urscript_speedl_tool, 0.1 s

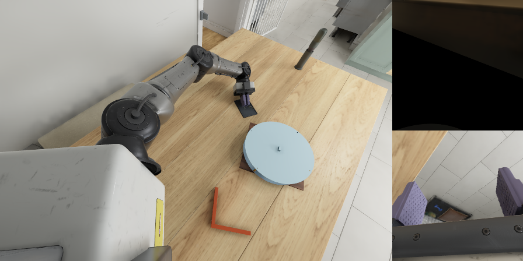R 238 460 -341, 0 100 0, 99 0 15, 94. L 251 595 499, 9 40 -91, 99 1 10, 5. Base. Camera 621, 0 87 50, 100 0 0

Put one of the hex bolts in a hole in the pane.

speedl(in_tool([0.000, 0.000, 0.000, 0.00, 0.00, 0.00]), a=5) # right
rq_move(0) # right
speedl(in_tool([-0.088, 0.008, -0.026, -0.01, 0.08, 0.01]), a=5) # left
rq_move(255) # left
set_base([0.000, 0.000, 0.00])
